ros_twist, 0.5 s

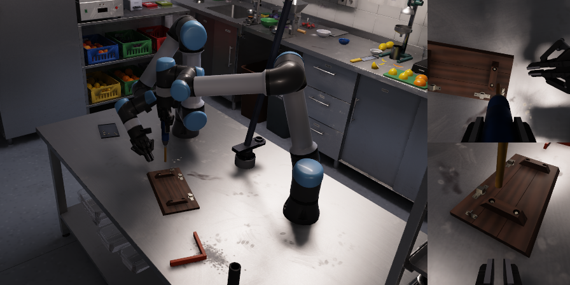R 400 -234 816, -7 73 -68, 98 18 9, 10. L 378 -127 1020, 0 0 -100, -14 -99 0, 32. Camera 1267 1269 1892, -56 -67 -50, -79 62 5

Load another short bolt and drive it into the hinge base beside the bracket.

right_twist: {linear: {x: 0.015, y: -0.239, z: 0.006}, angular: {x: -0.69, y: -0.37, z: 0.10}}
right_gripper: {position: 0.010}
left_twist: {linear: {x: 0.025, y: -0.022, z: 0.020}, angular: {x: 0.00, y: -0.01, z: 0.00}}
left_gripper: {position: 0.023}
